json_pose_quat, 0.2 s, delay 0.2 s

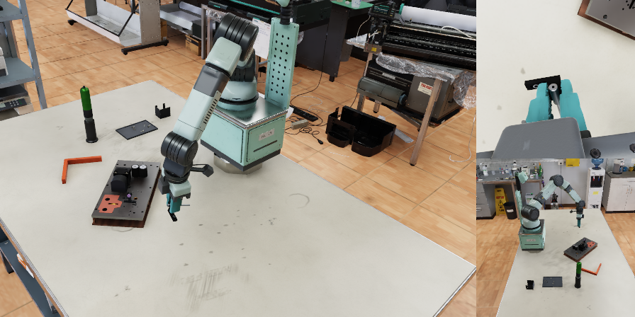R 439 193 123, -3 -21 -98, -22 -95 21, 14. Camera 1001 1020 933, -59 -60 -54, -74 68 5
{"arm": {"position": [0.439, 0.193, 0.123], "rotation": [0.107, 0.988, -0.113, -0.003], "gripper": 0.014}}

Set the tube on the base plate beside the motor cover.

{"arm": {"position": [0.453, 0.103, 0.128], "rotation": [0.123, 0.986, 0.085, -0.068], "gripper": 0.007}}
